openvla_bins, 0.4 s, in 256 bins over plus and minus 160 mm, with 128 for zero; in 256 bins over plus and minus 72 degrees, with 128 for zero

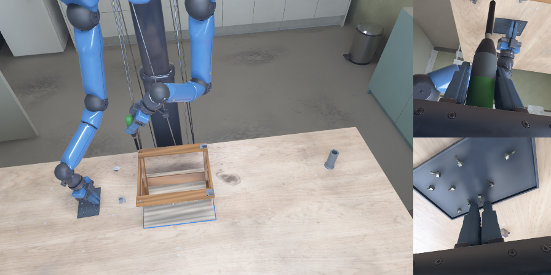R -505 286 1465, 34 65 67, 11 -74 66, 8. L -312 -44 1308, -63 54 56, 5 75 -66, 38. Base. Camera 2051, -3 -67 -74

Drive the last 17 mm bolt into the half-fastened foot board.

128 131 133 128 129 130 24 128 130 130 128 128 128 77 128 128 128
